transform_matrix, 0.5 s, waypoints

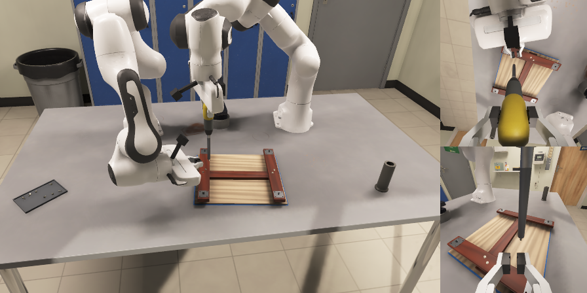R 492 -153 902, -32 93 -16, 94 33 0, 8. L 491 -119 1096, 1 3 -100, -98 -17 -1, 34. Camera 1417 -241 1576, -82 14 -55, 16 99 2
right matrix: -0.048 0.945 -0.324 0.492 0.149 0.328 0.933 -0.153 0.988 -0.003 -0.156 0.902; gripper: 0.008
left matrix: 0.175 -0.985 0.006 0.491 -0.984 -0.175 0.032 -0.119 -0.030 -0.011 -0.999 1.096; gripper: 0.034

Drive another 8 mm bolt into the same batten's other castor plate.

right matrix: 0.087 0.951 -0.297 0.482 0.441 0.231 0.868 -0.254 0.893 -0.207 -0.399 0.890; gripper: 0.009
left matrix: 0.175 -0.985 0.001 0.542 -0.984 -0.175 0.032 -0.130 -0.031 -0.006 -0.999 1.019; gripper: 0.000
